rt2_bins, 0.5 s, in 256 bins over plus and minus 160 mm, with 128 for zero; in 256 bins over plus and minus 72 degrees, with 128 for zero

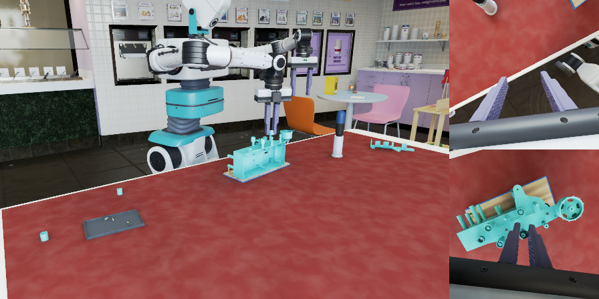R 472 -105 159, -5 6 -100, 72 69 0, 16. L 450 280 259, 0 0 -100, -69 -72 0, 66. Base. Camera 960 -1222 462, -51 81 -30, 85 53 -1

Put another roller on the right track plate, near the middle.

0 130 126 124 128 128 128 255 128 128 128 128 128 128 124 128 128 128
